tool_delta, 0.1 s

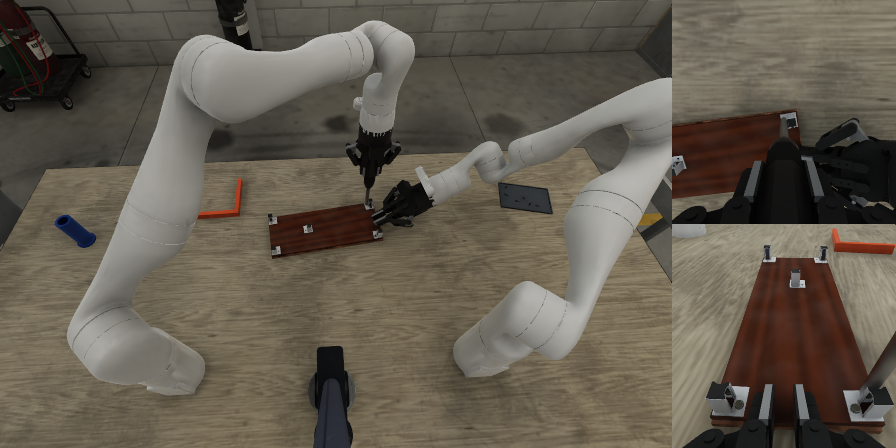R 129 776 531, -85 50 -20, -23 0 97, 13. L 89 636 588, 0 100 1, 100 0 5, 28. Camera 813, 0 84 55, 100 0 0

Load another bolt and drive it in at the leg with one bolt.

R499501501500499500499 L500499508501500500472
